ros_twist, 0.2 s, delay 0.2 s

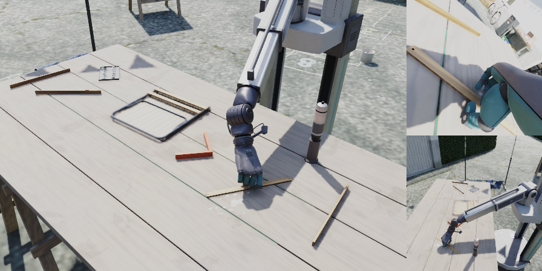R 761 380 3, 7 1 -100, 51 86 4, 12, tips 17 26 104, 18 70 105, 6 36 87, -9 31 79, -18 32 70. Base. Camera 1576 922 853, -61 -56 -56, -68 73 1

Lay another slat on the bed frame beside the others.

twist: {linear: {x: 0.003, y: -0.001, z: -0.014}, angular: {x: 0.00, y: 0.00, z: 0.00}}
gripper: {position: 0.012}
thumb: {thumb_x: 0.000, thumb_y: 0.000, thumb_z: 0.000}
index: {index_x: 0.000, index_y: 0.000, index_z: 0.000}
middle: {middle_x: 0.000, middle_y: 0.000, middle_z: 0.000}
ring: {ring_x: 0.000, ring_y: 0.000, ring_z: 0.000}
little: {little_x: 0.000, little_y: 0.000, little_z: 0.000}
cmd_vel: {linear: {x: 0.000, y: 0.000}, angular: {z: 0.00}}
